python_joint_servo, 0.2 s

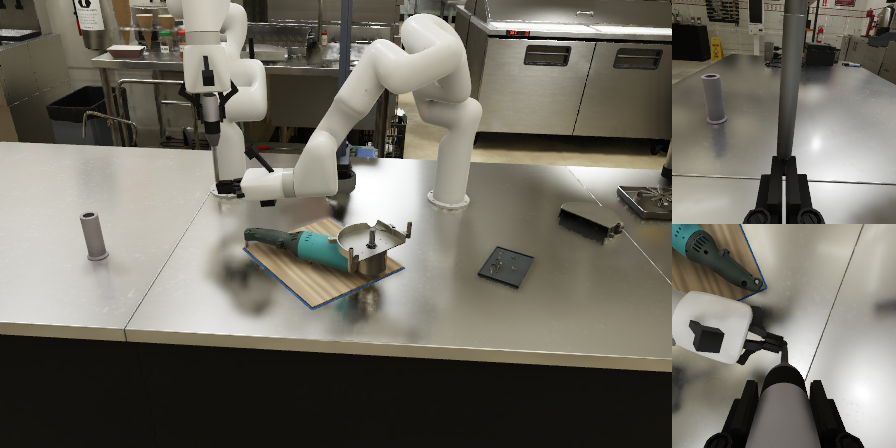R joints 10 -58 -3 148 -1 80 -10, 300 -300 316, 17 6 -98, 31 -95 -1, 37. L joints 35 35 26 118 140 51 -170, 298 -277 123, -1 -99 -12, -100 0 7, 2. Camera 1468 48 674, -88 -3 -48, -5 100 3
right.servo_j([0.173, -1.007, -0.056, 2.578, -0.009, 1.392, -0.171])
right.gripper.move(0.037)
left.servo_j([0.611, 0.616, 0.453, 2.063, 2.436, 0.896, -2.959])
left.gripper.move(0.002)

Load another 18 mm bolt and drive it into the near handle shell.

right.servo_j([0.173, -1.010, -0.056, 2.580, -0.009, 1.391, -0.171])
right.gripper.move(0.000)
left.servo_j([0.613, 0.613, 0.451, 2.065, 2.439, 0.897, -2.970])
left.gripper.move(0.000)
